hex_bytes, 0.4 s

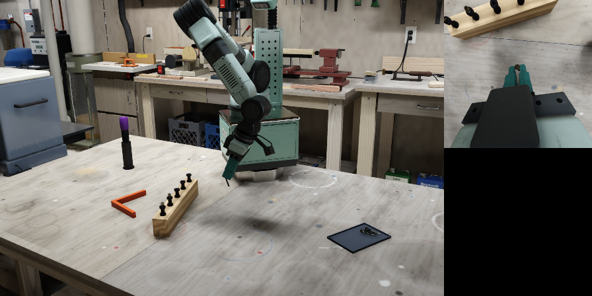R 4 489 1255, -37 92 12, 31 0 95, 11. Camera 627, -1 31 95, 100 3 0

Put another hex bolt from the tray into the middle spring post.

C4873F995866AC874FFFF
